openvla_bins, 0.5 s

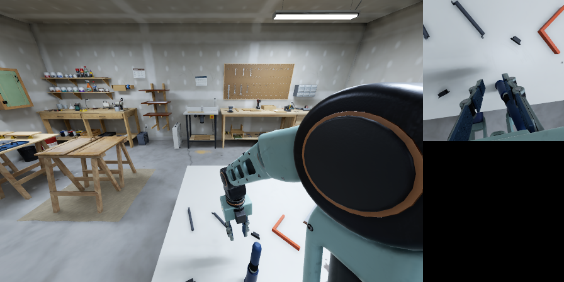R 103 356 549, 13 89 43, 97 -20 12, 43. Base. Camera 719, 0 -93 -37

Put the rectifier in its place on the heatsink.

73 179 103 80 121 113 80 128 128 128
